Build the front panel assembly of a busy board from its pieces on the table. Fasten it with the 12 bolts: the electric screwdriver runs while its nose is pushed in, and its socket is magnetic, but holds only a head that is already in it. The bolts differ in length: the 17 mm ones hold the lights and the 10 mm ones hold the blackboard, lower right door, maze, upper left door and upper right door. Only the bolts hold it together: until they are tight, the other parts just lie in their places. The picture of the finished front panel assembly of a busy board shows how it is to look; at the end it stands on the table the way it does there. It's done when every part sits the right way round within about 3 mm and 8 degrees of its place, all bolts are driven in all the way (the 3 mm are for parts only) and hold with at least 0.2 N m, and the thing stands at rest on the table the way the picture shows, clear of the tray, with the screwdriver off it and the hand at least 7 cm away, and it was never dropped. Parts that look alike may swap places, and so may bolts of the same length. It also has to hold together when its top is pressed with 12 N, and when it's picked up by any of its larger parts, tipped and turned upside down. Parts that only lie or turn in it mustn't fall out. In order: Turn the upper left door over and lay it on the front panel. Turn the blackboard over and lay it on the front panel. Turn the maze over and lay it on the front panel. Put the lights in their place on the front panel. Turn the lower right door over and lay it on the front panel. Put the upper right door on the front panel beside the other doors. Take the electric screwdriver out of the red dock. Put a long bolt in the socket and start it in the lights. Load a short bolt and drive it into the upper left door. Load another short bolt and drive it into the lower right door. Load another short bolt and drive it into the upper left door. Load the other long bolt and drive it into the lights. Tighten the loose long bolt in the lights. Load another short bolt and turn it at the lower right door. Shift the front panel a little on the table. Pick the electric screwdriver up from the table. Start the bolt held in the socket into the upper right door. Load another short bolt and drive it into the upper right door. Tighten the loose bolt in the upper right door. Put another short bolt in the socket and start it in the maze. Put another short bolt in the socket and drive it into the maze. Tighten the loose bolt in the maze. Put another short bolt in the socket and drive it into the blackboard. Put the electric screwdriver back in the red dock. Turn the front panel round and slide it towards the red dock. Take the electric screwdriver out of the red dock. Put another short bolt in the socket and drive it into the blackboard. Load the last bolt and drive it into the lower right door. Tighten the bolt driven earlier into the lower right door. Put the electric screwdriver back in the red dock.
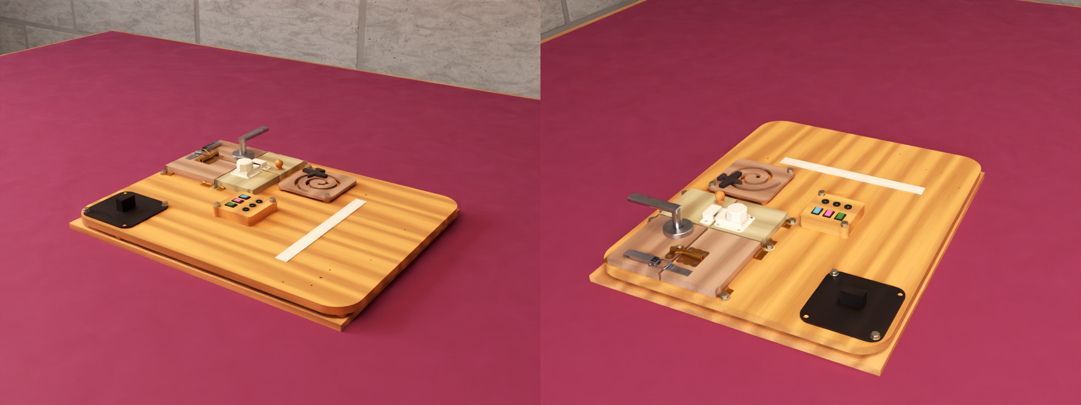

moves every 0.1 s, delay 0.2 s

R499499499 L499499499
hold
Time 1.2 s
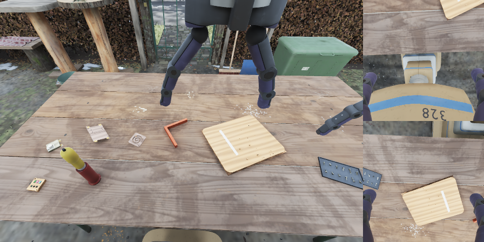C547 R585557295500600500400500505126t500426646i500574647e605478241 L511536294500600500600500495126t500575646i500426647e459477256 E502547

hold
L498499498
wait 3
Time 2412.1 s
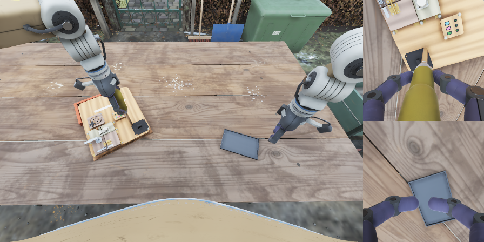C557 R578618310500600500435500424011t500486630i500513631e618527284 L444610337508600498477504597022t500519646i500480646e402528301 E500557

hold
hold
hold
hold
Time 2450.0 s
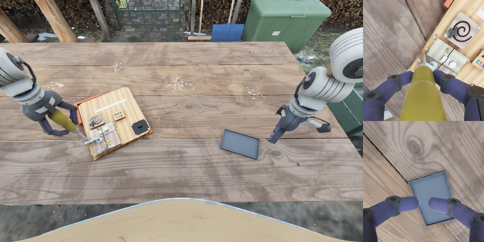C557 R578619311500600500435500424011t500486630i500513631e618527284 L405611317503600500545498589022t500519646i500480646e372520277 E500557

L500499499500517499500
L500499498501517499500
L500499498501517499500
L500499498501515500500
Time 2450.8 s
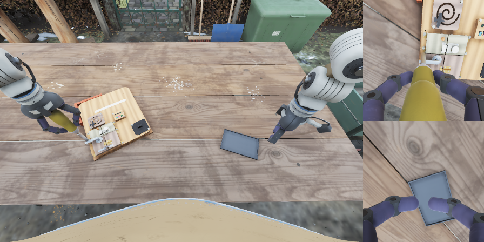C557 R578619311500600500435500424011t500486630i500513631e618527284 L405611317504600501581496559022t500519646i500480646e372519277 E500557

Le492547500
Re499500501
Lt500471485e496525500
L500499498
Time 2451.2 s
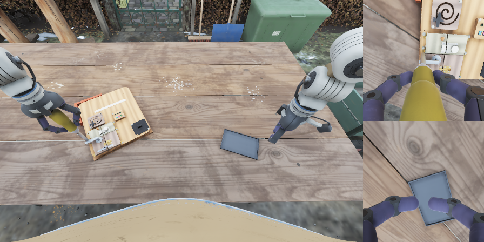C557 R578618311500600500435500424011t500486630i500513631e618528284 L405611317504600500581496558022t500519645i500480646e371525277 E500557

hold
hold
hold
hold
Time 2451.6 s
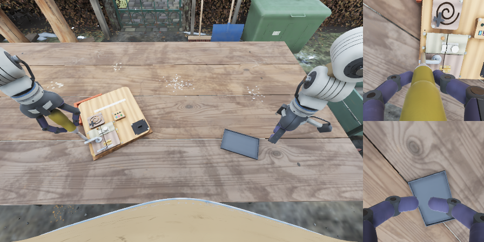C557 R578618311500600500435500424011t500486630i500513631e618527284 L405610316504600500581496559022t500519646i500480646e369530277 E500557

hold
hold
hold
hold
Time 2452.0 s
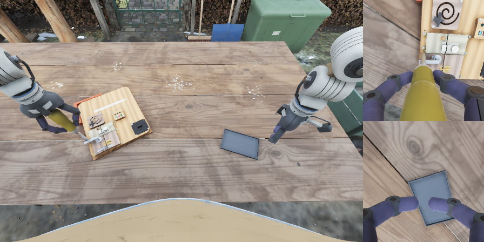C557 R578618311500600500435500424011t500486630i500513631e618527284 L405610316504600501581496559022t500519646i500480646e369530277 E500557

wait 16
L500501498
L500507497e501500502
L500512497
L500510497
Lt500470484i500543475
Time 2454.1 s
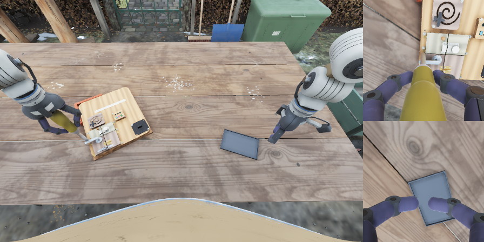C557 R578619311500600500435500424011t500486630i500513631e618528284 L405613317504600501581496559022t500519646i500480646e369532277 E500557

Li500543474
hold
hold
hold
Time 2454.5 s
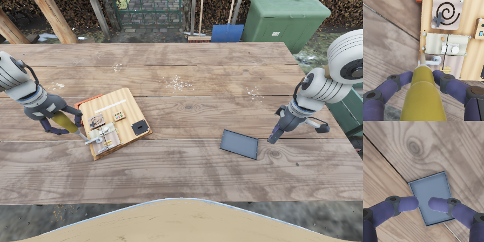C557 R578620311500600500435500424011t500486630i500513631e618528285 L405613317504600501581496559022t500518645i500480646e369532278 E500557

hold
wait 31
L499508497e501500501
L499504497
L500499498
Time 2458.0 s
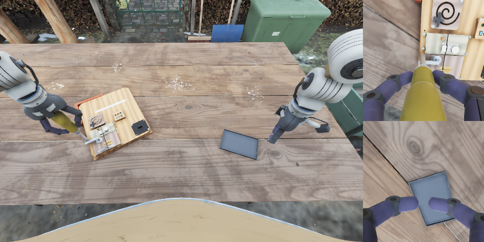C557 R578619311500600500435500424011t500486630i500513631e618527285 L405613317504600501581496559022t500518645i500480646e369531278 E500557

L500496499e502493502
L500494498
L500493498e502492502
L500491499
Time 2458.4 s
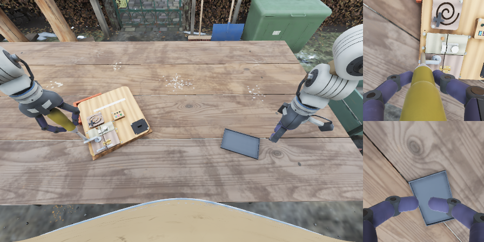C557 R578617311500600500435500424011t500486630i500513631e618526284 L405609316504600501581496559022t500519645i500480646e370527277 E500557

L500489499e502490501
L499488499
L498483500e502487500
L497479501e503483499
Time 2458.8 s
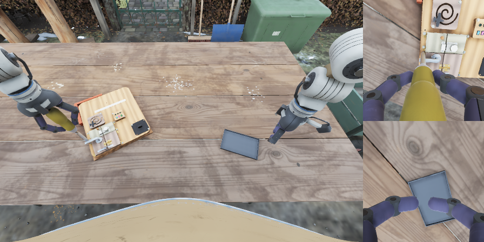C557 R578619311501600500435500424011t500486630i500513631e618527284 L405609316504600500581496559022t500519645i500480646e370525276 E500557

L497476501e504481499
L498473500e505480498
L499471500e506478497
L499474499e506481497
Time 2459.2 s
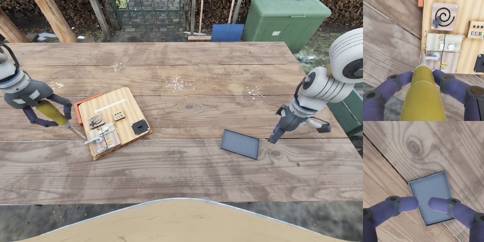C557 R578619311500600500435500424011t500486630i500513631e618527284 L403600317505600500581496559022t500519645i500480646e370519275 E500557

L500479499
L500486500e505489501
hold
L500496499
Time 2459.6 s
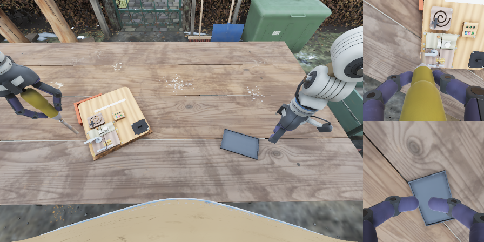C557 R578618311500600500435500424011t500486630i500513631e618527284 L403590317505600500581496559022t500519645i500480646e372511273 E500557

hold
hold
hold
hold
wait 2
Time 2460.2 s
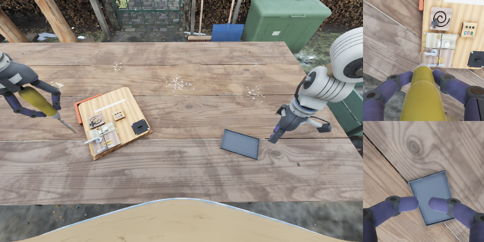C557 R578618311500600500435500424011t500486630i500513631e618527284 L403589317505600500581496559022t500519645i500480646e372509273 E500557

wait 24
L501498499500499500500
L500497500500494500500e503495502
L498496501500488500500e504492501
L495495502499478501500
L494494504499468501500e506494503
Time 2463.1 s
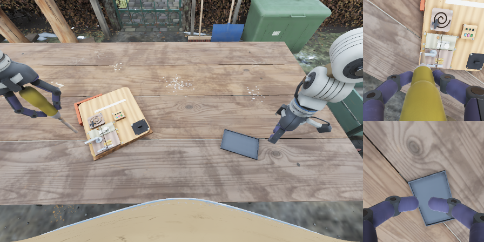C557 R578619311500600500435500424011t500486630i500513631e618527284 L402589318505600500577496564022t500519645i500480646e372509273 E500557

L493494506499462501500e507492503
L492493506499459501500
L492493506499459502500
L491493506499458502500e507495506
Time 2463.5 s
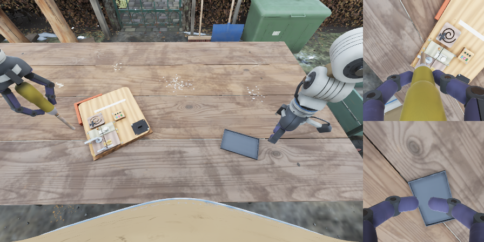C557 R578619311500600500435500424011t500486630i500513631e618527284 L400587320503600500545498589022t500519645i500480646e374506273 E500557

L491493506499458502500e508492505
L492492506500459502500
L492493506500458501500
L492493506500459501500e508495506
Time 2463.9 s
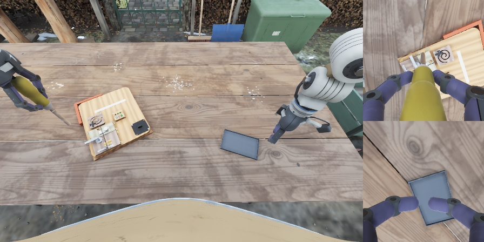C557 R578619311500600500435500424011t500486630i500513631e618527284 L396586323501600500485500599022t500519645i500480646e376505274 E500557

L492493506500458502500
L492492506500458502500
L492493505500460502500e509497507
L493493505500464502500e511493506
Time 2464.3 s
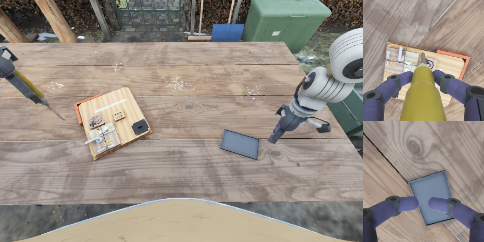C557 R578619311500600500435500424011t500486630i500513631e618527284 L391583327499600499425500566022t500519645i500480646e378503276 E500557

L495494504501474501500
L497496502501482501500
L498498500500491500500
L500498499
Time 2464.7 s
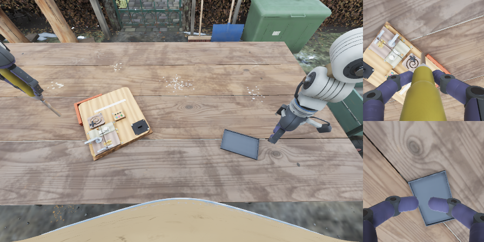C557 R578619311500600500435500424011t500486630i500513631e618527284 L388581330498600499403498524022t500519645i500480646e381502278 E500557

hold
hold
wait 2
B500502501
B501509506
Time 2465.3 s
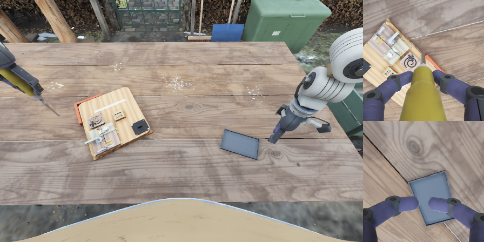C557 R578619311500600500435500424011t500486630i500513631e618527284 L388581330498600498402498520022t500519645i500480646e381502278 E500557

B503521514
B505535523
B505545530
B506553535
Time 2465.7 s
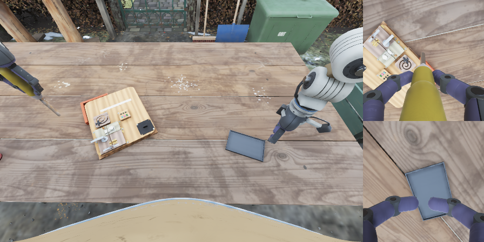C557 R577619311500600500435500424011t500486630i500513631e619527283 L387581330497600498402498520022t500519645i500480646e381502279 E500557

B507561539
B507561540
B506560540
B506554536
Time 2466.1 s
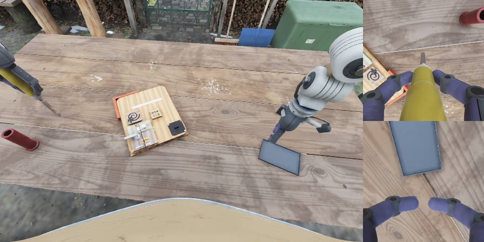C557 R577619311500600500435500424011t500486630i500513631e622527281 L388581330498600498402498520022t500519645i500480646e385502279 E500557

B505547531
B504537524
B503524515
B501510507
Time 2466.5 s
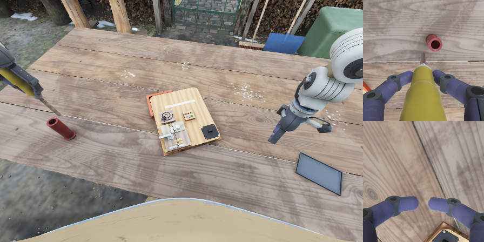C557 R578618310501600500435500424011t500486630i500513631e619527284 L388581330498600498402499520022t500519645i500480646e382502278 E500557

Li500543473
hold
hold
hold
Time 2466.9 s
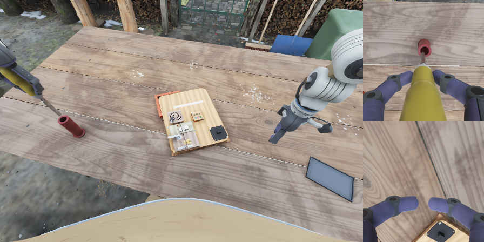C557 R578619310500600500435500424011t500486630i500513631e619527284 L389581330498600498402498520022t500519645i500480646e381502278 E500557

hold
hold
hold
hold
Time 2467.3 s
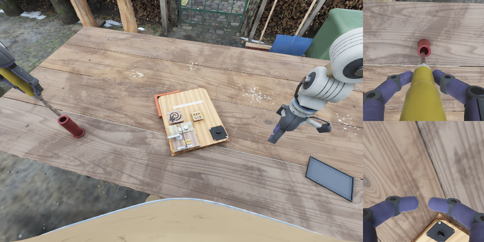C557 R578619311501600500435500424011t500486630i500513631e619527284 L388581330498600498402498520022t500519645i500480646e381502278 E500557

hold
hold
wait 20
L500500498
L499504498
